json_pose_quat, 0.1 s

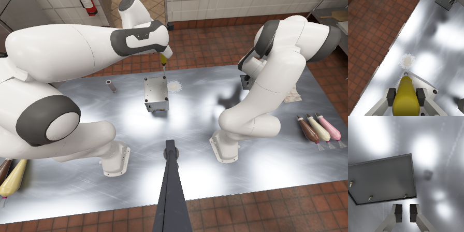R 460 -653 51, 0 0 -100, -96 29 0, 12. L 509 -13 380, 23 -40 -89, -87 -50 0, 32. Camera -102 -6 889, 39 -4 -92, -11 -99 0
{"right": {"position": [0.460, -0.653, 0.051], "rotation": [0.001, -0.595, 0.804, 0.002], "gripper": 0.012}, "left": {"position": [0.509, -0.013, 0.380], "rotation": [0.117, 0.841, -0.486, 0.206], "gripper": 0.032}}

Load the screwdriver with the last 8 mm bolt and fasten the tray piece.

{"right": {"position": [0.460, -0.653, 0.045], "rotation": [0.001, -0.586, 0.811, 0.002]}, "left": {"position": [0.509, -0.010, 0.378], "gripper": 0.000}}
